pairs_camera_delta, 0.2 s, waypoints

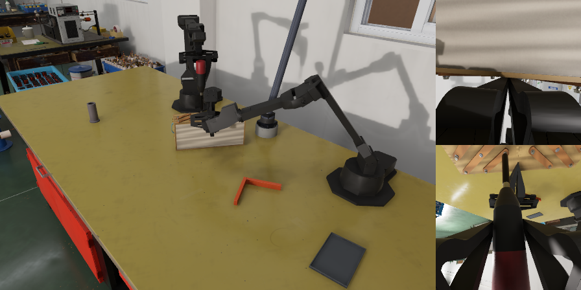R -64 -254 1188, 13 95 -28, 98 -9 16, 36. L -32 -109 1239, -7 -21 98, -100 3 -6, 0. Camera 664, 1 -86 -50

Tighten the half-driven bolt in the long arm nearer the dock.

R: position x=-2 y=-5 z=+12 rotation rx=-0.1 ry=+0.1 rz=+0.0 grip=-10
